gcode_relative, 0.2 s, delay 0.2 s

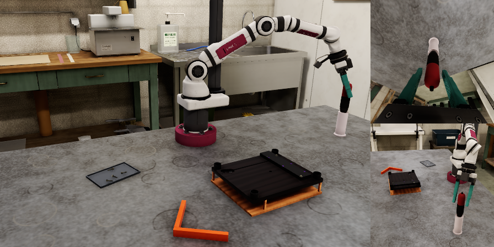R 203 588 186, 24 30 -92, -78 63 0, 52. Camera 1182 -538 537, -87 36 -34, 38 92 0

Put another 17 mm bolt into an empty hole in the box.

G91 G1 X-0.2 Y-0.1 Z27.9
